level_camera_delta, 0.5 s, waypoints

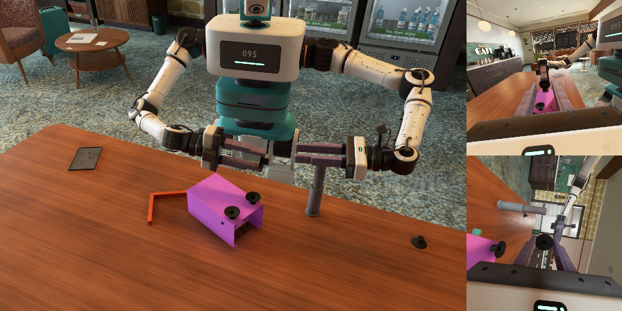R 79 601 809, 97 12 -23, 11 -99 -4, 44. L 183 559 787, -97 8 23, 23 -2 97, 40. Base. Camera 837, 0 59 81, 100 0 0

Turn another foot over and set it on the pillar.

R427507503521503561495 L600549477498497454500 B500500500
